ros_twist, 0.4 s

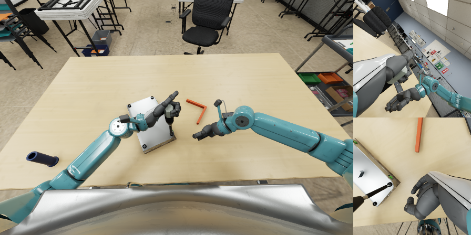R 344 -75 857, -29 91 -30, 31 -21 -93, 4, tips 18 34 106, 18 61 108, 7 43 74. L 368 -31 1008, -33 -94 7, -94 34 1, 0, tips 66 -95 80, 21 -44 79, 5 -42 77. Base. Head -1 58. Camera 131 -1 1368, 53 -1 -85, -2 -100 0

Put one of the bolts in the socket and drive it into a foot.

right_twist: {linear: {x: 0.000, y: 0.000, z: 0.000}, angular: {x: 0.00, y: 0.00, z: 0.00}}
right_gripper: {position: 0.004}
right_thumb: {thumb_x: 0.000, thumb_y: 0.000, thumb_z: 0.000}
right_index: {index_x: 0.000, index_y: 0.000, index_z: 0.000}
right_middle: {middle_x: 0.000, middle_y: 0.000, middle_z: 0.000}
left_twist: {linear: {x: 0.003, y: -0.003, z: -0.004}, angular: {x: 0.00, y: 0.00, z: 0.00}}
left_gripper: {position: 0.000}
left_thumb: {thumb_x: 0.000, thumb_y: 0.000, thumb_z: 0.000}
left_index: {index_x: 0.000, index_y: 0.000, index_z: 0.000}
left_middle: {middle_x: 0.000, middle_y: 0.000, middle_z: 0.000}
cmd_vel: {linear: {x: 0.000, y: 0.000}, angular: {z: 0.000}}
head: {pan: 0.00, tilt: 0.00}
